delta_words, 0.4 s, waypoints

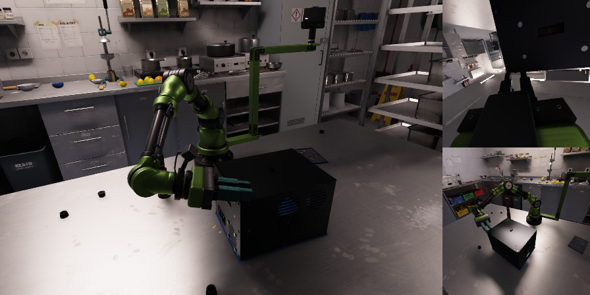R 42 323 465, 98 20 5, -6 1 100, 19. Camera 524, -1 42 91, 100 3 0

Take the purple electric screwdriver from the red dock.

R left 1 up 1 open 4
